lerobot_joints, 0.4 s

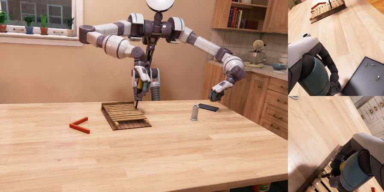R joints 97 60 -91 108 49 -62 36, 719 -305 138, -5 -27 -96, 94 30 -13, 19, tips 22 39 153, 33 77 154, 9 80 154. L joints 81 46 -70 75 106 -69 -58, 737 252 74, -17 -1 -99, -20 98 3, 0, tips 24 -49 133, 28 -66 135, 9 -56 79. Torso joints 489. Base. Camera 2050 -702 539, -91 30 -29, 29 96 8
{"right_j1.pos": 96.6, "right_j2.pos": 59.5, "right_j3.pos": -91.0, "right_j4.pos": 107.8, "right_j5.pos": 49.3, "right_j6.pos": -61.8, "right_j7.pos": 36.1, "right_grip.pos": 16, "right_thumb_x.pos": 21.8, "right_thumb_y.pos": 39.1, "right_thumb_z.pos": 152.6, "right_index_x.pos": 33.5, "right_index_y.pos": 77.4, "right_index_z.pos": 154.4, "right_middle_x.pos": 8.7, "right_middle_y.pos": 80.0, "right_middle_z.pos": 153.6, "left_j1.pos": 81.0, "left_j2.pos": 46.3, "left_j3.pos": -69.7, "left_j4.pos": 75.2, "left_j5.pos": 105.8, "left_j6.pos": -69.1, "left_j7.pos": -58.1, "left_grip.pos": 0, "left_thumb_x.pos": 24.4, "left_thumb_y.pos": -49.1, "left_thumb_z.pos": 132.6, "left_index_x.pos": 27.7, "left_index_y.pos": -65.5, "left_index_z.pos": 135.4, "left_middle_x.pos": 8.8, "left_middle_y.pos": -55.7, "left_middle_z.pos": 78.5, "t1.pos": 488.7, "forward.pos": 0.0, "left.pos": 0.0, "turn_left.pos": 0.0}

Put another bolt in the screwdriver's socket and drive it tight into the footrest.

{"right_j1.pos": 96.3, "right_j2.pos": 55.6, "right_j3.pos": -93.3, "right_j4.pos": 111.6, "right_j5.pos": 37.0, "right_j6.pos": -71.9, "right_j7.pos": 41.6, "right_grip.pos": 4, "right_thumb_x.pos": 23.4, "right_thumb_y.pos": 62.0, "right_thumb_z.pos": 144.6, "right_index_x.pos": 31.5, "right_index_y.pos": 68.4, "right_index_z.pos": 151.4, "right_middle_x.pos": 8.6, "right_middle_y.pos": 65.9, "right_middle_z.pos": 146.8, "left_j1.pos": 88.2, "left_j2.pos": 43.6, "left_j3.pos": -77.0, "left_j4.pos": 80.6, "left_j5.pos": 89.7, "left_j6.pos": -73.3, "left_j7.pos": -42.7, "left_grip.pos": 0, "left_thumb_x.pos": 25.2, "left_thumb_y.pos": -52.3, "left_thumb_z.pos": 131.1, "left_index_x.pos": 28.9, "left_index_y.pos": -61.7, "left_index_z.pos": 133.2, "left_middle_x.pos": 8.8, "left_middle_y.pos": -55.8, "left_middle_z.pos": 79.1, "t1.pos": 488.7, "forward.pos": 0.0, "left.pos": 0.0, "turn_left.pos": 0.0}
